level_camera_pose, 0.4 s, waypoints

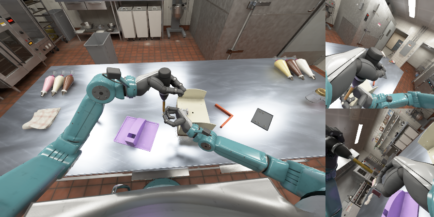R -5 396 261, -98 -17 -6, -6 -2 100, 0, tips 18 41 106, 19 53 107, 6 45 64. L 55 232 244, 89 24 -38, -40 4 -91, 0, tips 15 -43 123, 21 -48 125, 5 -41 122. Base. Head -5 53. Camera 606, 0 80 60, 100 0 0
R499599315402483494494498600000t500500500i500500500m500500500 L514558311589524462460504409000t500500500i500500500m500500500 B500500500 E500500

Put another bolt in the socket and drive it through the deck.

Rt500504497i500498499 L514559312592524469468504405000t512469482i496534476m501507494 E499500
